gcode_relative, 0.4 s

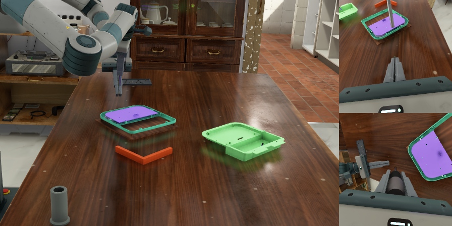R 474 -39 184, -8 49 -87, -12 -87 -48, 35. L 458 102 41, 11 -72 -68, -99 -15 0, 2. Base. Camera 567 -1876 654, 5 94 -33, 100 -4 4

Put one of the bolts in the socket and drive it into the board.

T1 G91 G1 X-5.7 Y45.6 Z-26.8 A0.0 B0.0 C0.0 S25.5
T2 G91 G1 X0.0 Y0.4 Z0.0 A0.0 B0.0 C0.0 S0.0
